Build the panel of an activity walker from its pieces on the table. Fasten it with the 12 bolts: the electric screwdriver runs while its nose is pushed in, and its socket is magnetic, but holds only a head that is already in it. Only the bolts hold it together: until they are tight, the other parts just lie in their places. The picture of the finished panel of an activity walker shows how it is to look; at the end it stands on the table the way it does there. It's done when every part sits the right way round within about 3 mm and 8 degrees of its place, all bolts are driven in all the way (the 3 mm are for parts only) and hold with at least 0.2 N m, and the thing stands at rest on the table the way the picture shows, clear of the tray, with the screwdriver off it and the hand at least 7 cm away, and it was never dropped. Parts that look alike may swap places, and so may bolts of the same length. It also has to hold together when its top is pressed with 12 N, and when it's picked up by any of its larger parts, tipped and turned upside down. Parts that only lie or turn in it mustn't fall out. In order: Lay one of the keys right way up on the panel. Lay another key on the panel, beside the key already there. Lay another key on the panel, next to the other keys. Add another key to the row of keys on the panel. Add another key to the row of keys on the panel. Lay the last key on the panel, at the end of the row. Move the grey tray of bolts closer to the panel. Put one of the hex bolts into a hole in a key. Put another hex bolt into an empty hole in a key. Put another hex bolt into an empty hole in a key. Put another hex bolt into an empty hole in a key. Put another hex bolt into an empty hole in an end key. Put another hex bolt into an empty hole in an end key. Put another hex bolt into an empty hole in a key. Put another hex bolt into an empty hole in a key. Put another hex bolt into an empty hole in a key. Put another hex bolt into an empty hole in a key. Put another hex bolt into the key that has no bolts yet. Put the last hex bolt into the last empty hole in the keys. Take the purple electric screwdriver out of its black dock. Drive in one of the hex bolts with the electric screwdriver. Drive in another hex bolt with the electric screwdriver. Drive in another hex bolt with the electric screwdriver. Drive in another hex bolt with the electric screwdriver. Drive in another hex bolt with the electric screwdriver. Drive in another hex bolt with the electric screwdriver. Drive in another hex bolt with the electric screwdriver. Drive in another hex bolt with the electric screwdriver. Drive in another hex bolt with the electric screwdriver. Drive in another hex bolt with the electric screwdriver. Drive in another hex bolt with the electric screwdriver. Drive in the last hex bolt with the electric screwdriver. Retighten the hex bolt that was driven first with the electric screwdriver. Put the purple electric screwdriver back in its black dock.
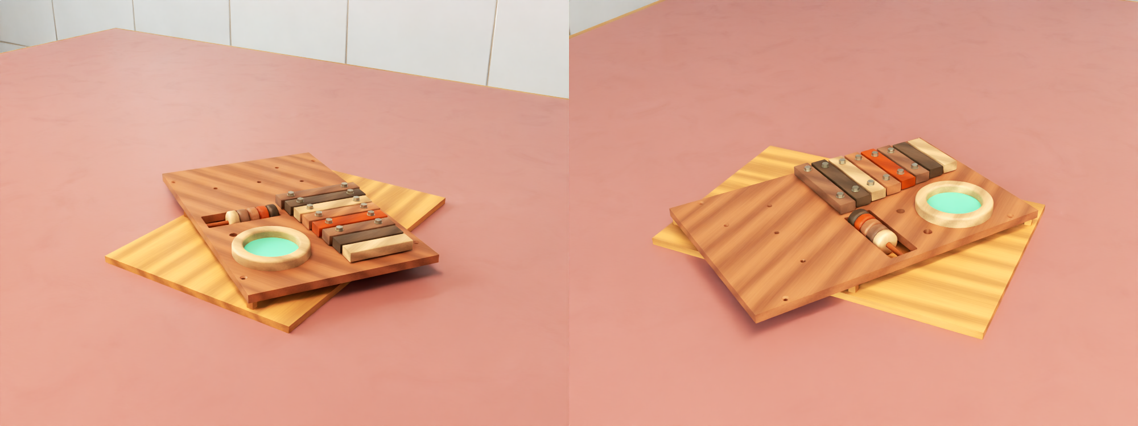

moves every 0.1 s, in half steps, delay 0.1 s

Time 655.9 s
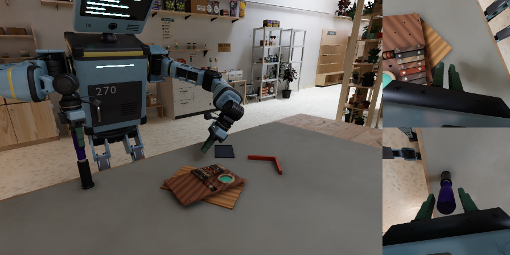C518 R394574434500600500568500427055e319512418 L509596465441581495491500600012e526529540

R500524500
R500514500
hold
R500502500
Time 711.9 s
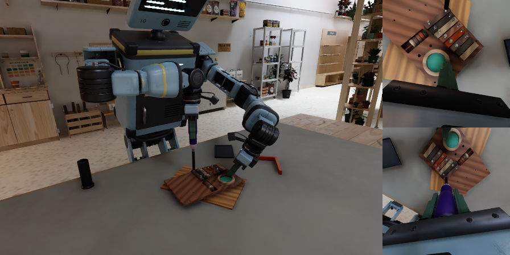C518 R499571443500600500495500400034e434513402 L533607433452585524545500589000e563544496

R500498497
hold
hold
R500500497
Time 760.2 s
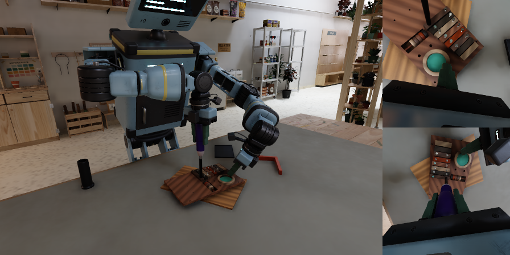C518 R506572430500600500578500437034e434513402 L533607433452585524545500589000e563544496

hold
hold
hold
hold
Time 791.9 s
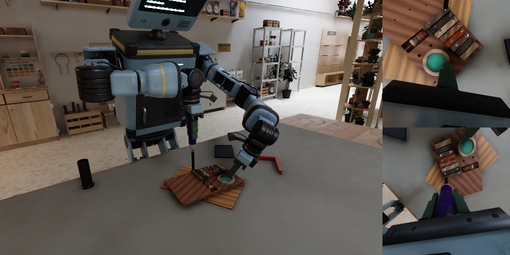C518 R499571443500600500539500408034e433513402 L534607433453585524545500589000e563544496

hold
hold
hold
hold
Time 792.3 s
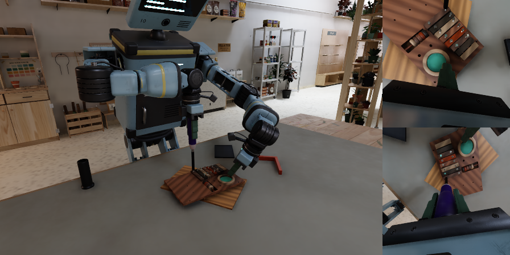C518 R499571443500600500539500408034e433513402 L534607433453585524545500589000e563544496

hold
hold
hold
hold
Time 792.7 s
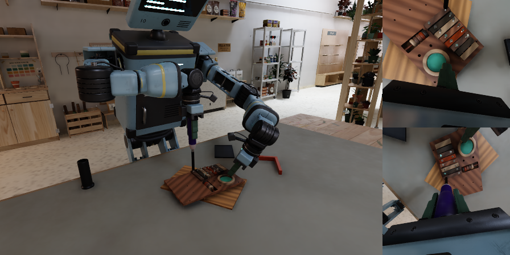C518 R499571443500600500539500408034e433513402 L534607433453585524545500589000e563544496

hold
hold
hold
hold
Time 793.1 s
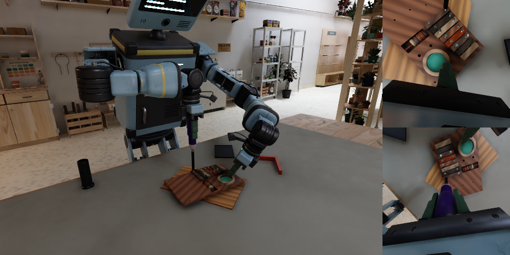C518 R499571443500600500539500408034e433513402 L534607433453585524545500589000e563544496

hold
hold
hold
hold
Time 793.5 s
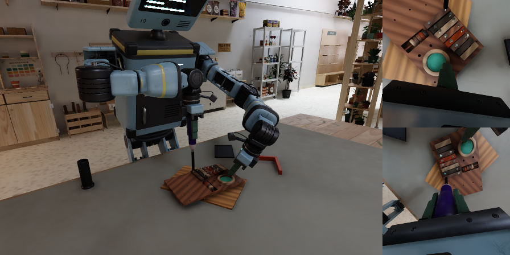C518 R499571443500600500539500408034e433513402 L534607433453585524545500589000e563544496

hold
hold
hold
hold
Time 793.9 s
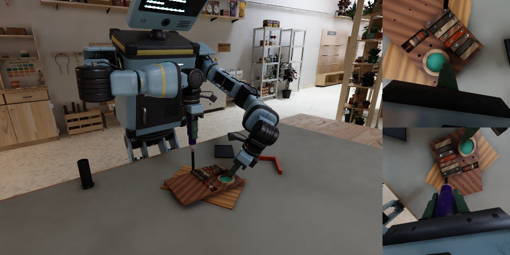C518 R499571443500600500539500408034e433513402 L534607433453585524545500589000e563544496

hold
hold
hold
hold
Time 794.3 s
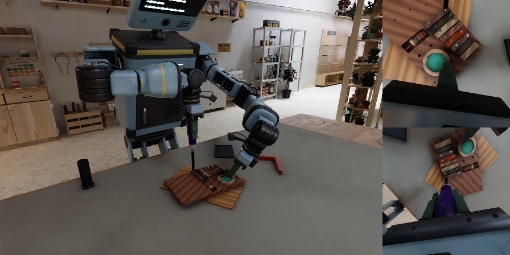C518 R499571443500600500539500408034e433513402 L534607433453585524545500589000e563544496

hold
hold
R499502498
hold
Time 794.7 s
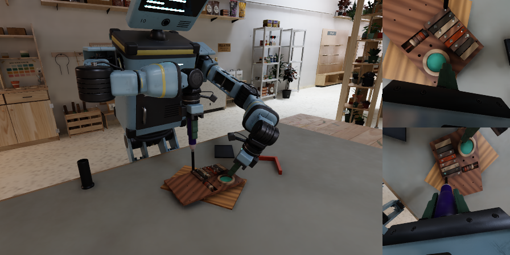C518 R499571443500600500539500408034e433513402 L534607433453585524545500589000e563544496

hold
hold
R502502499
hold
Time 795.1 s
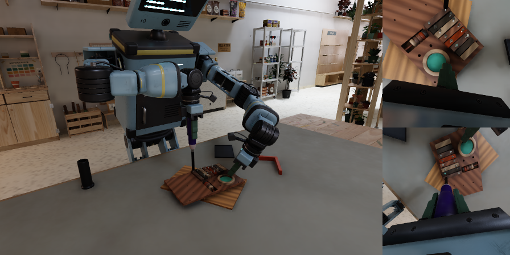C518 R498571443501600500539500408034e433513402 L534607433453585524545500589000e563544496

hold
hold
hold
hold
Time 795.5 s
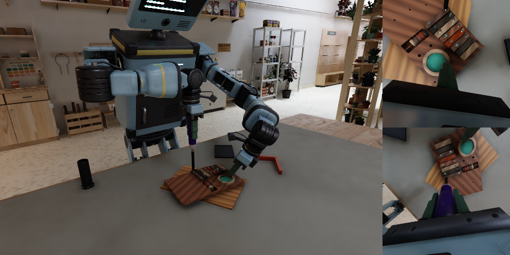C518 R498571443500600500539500408034e433513402 L534607433453585524545500589000e563544496

hold
hold
hold
hold
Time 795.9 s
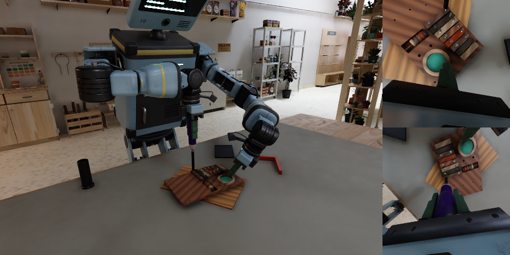C518 R498571443500600500539500408034e433513402 L534607433453585524545500589000e563544496

hold
hold
hold
hold
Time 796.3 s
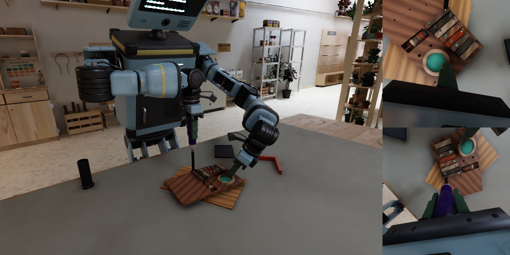C518 R498571443500600500539500408034e433513402 L534607433453585524545500589000e563544496

hold
hold
hold
hold
hold
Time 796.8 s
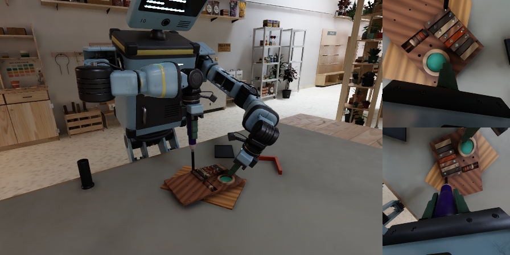C518 R498571443500600500539500408034e433513402 L534607433453585524545500589000e563544496

hold
hold
hold
hold
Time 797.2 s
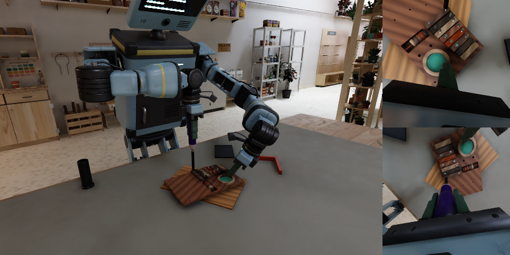C518 R498571443500600500539500408034e433513402 L534607433453585524545500589000e563544496

hold
hold
hold
hold
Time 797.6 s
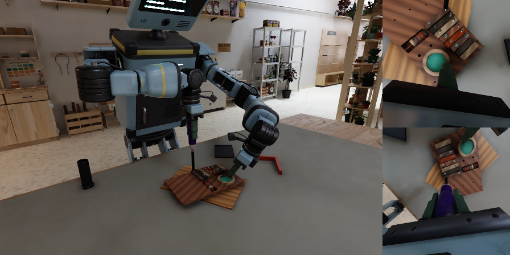C518 R498571443500600500539500408034e433513402 L534607433453585524545500589000e563544496

hold
hold
hold
hold
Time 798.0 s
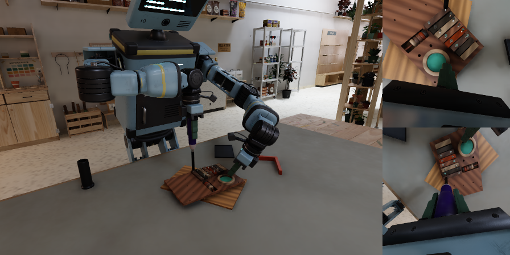C518 R498571443500600500539500408034e433513402 L534607433453585524545500589000e563544496

hold
hold
R500500497
R500496497
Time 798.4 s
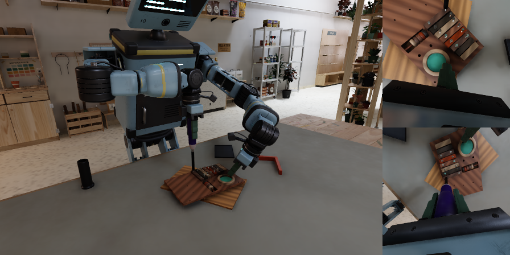C518 R498571443500600500539500408034e433513402 L534607433453585524545500589000e563544496

R498494494
R495492491
R496494488
R496494488
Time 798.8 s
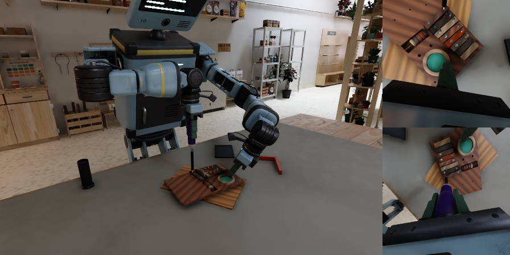C518 R497570442500600500539500408034e432512401 L534607433453585524545500589000e563544496

R497496490
hold
hold
hold
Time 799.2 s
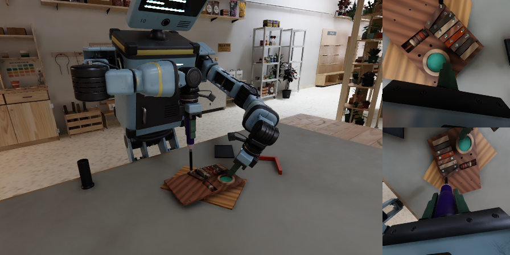C518 R497569440500600500539500408034e431512401 L534607433453585524545500589000e563544496

hold
hold
hold
hold
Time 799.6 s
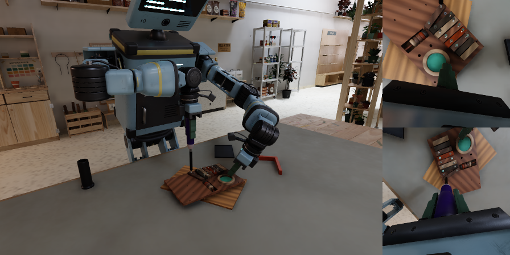C518 R497569440500600500539500408034e431512401 L534607433453585524545500589000e563544496

hold
hold
hold
hold
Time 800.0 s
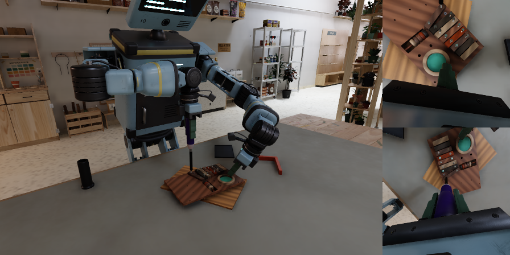C518 R497569440500600500539500408034e431512401 L534607433453585524545500589000e563544496

hold
hold
hold
hold
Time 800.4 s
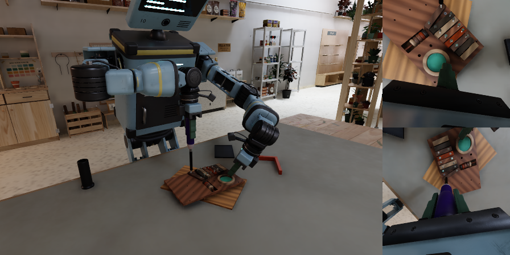C518 R497569440500600500539500408034e431512401 L534607433453585524545500589000e563544496

hold
hold
hold
hold
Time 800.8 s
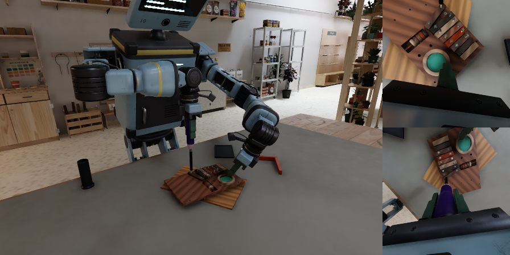C518 R497569440500600500539500408034e431512401 L534607433453585524545500589000e563544496

hold
hold
hold
hold
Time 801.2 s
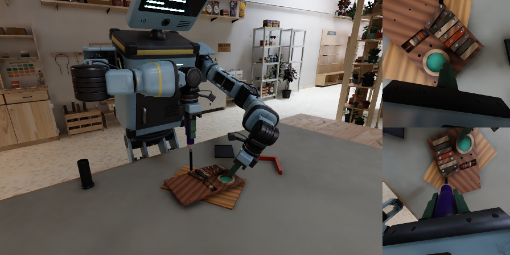C518 R497569440500600500539500408034e431512401 L534607433453585524545500589000e563544496

hold
hold
hold
hold
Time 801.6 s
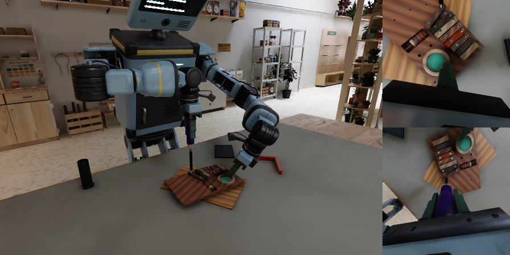C518 R497569440500600500539500408034e431512401 L534607433453585524545500589000e563544496

hold
hold
hold
hold
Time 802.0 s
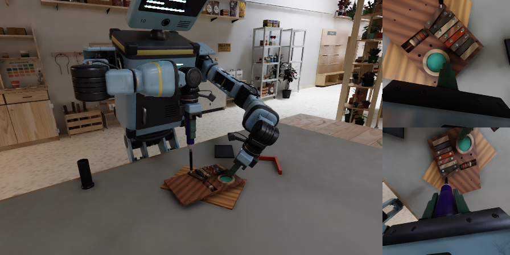C518 R497569440500600500539500408034e431512401 L534607433453585524545500589000e563544496

hold
hold
hold
hold
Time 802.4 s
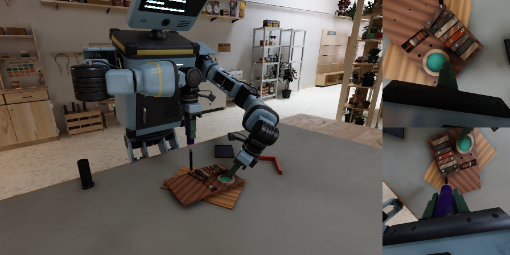C518 R497569440500600500539500408034e431512401 L534607433453585524545500589000e563544496

hold
hold
hold
hold
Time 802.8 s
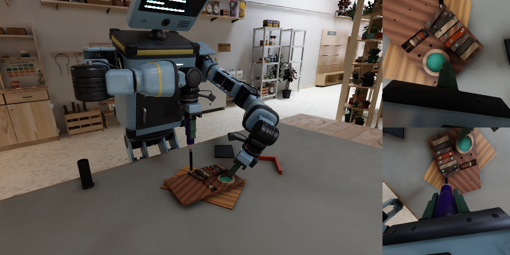C518 R497569440500600500539500408034e431512401 L534607433453585524545500589000e563544496

hold
hold
hold
hold
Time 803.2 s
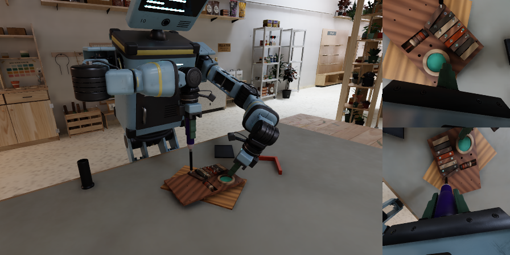C518 R497569440500600500539500408034e431512401 L534607433453585524545500589000e563544496

hold
hold
hold
hold
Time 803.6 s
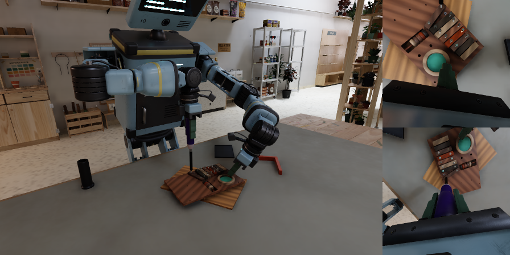C518 R497569440500600500539500408034e431512401 L534607433453585524545500589000e563544496

hold
hold
R500500503
R497500505
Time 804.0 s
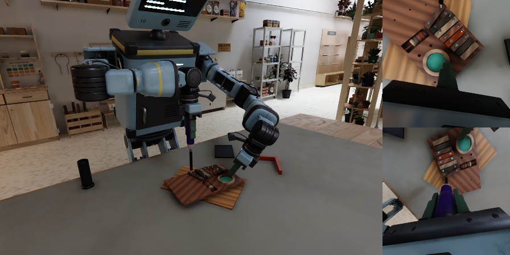C518 R497569440500600500539500408034e431512401 L534607433453585524545500589000e563544496

R495498509
R495498507
hold
hold
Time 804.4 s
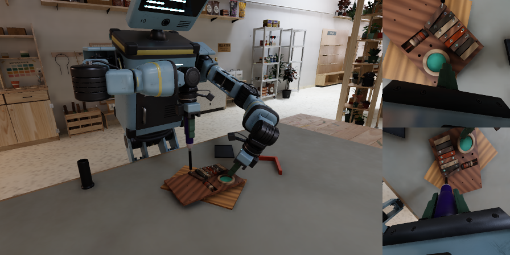C518 R496569442500600499539499408034e431512401 L534607433453585524545500589000e563544496

hold
hold
R500500500503500500500
hold
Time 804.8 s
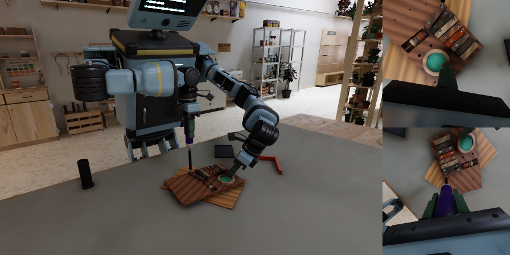C518 R496569442500600499539499408034e430512401 L534607433452585524545500589000e563544496

R500500500501500502500
hold
hold
hold
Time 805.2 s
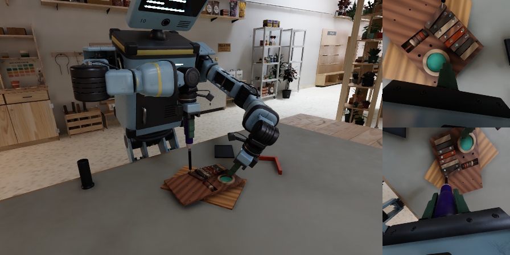C518 R496569442500600500539500408034e430512401 L534607433452585524545500589000e563544496

R502498499
hold
hold
hold
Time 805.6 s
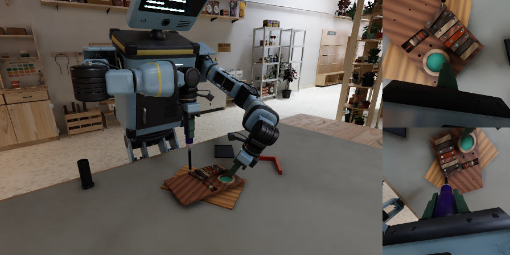C518 R496569442500600500539500408034e430512401 L534607433453585524545500589000e563544496

hold
hold
hold
hold
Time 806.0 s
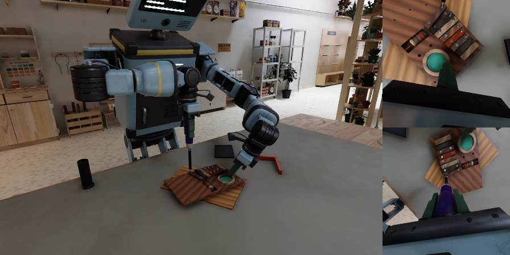C518 R496569442500600500539500408034e430512401 L534607433453585524545500589000e563544496

hold
hold
hold
hold
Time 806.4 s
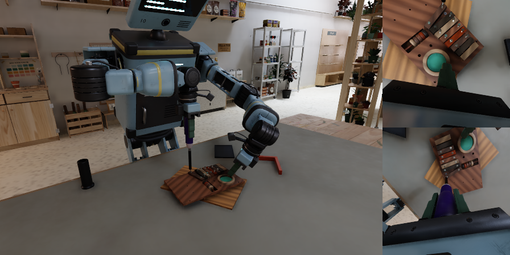C518 R496569442500600500539500408034e430512401 L534607433453585524545500589000e563544496

hold
hold
hold
hold
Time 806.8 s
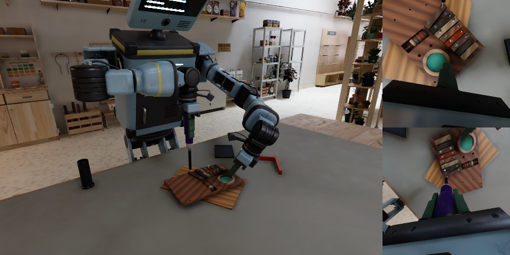C518 R496569442500600500539500408034e430512401 L534607433453585524545500589000e563544496

hold
hold
hold
hold
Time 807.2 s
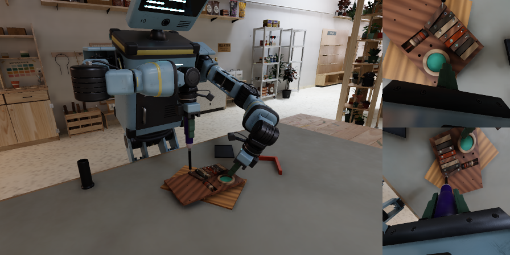C518 R496569442500600500539500408034e430512401 L534607433453585524545500589000e563544496

hold
hold
hold
hold
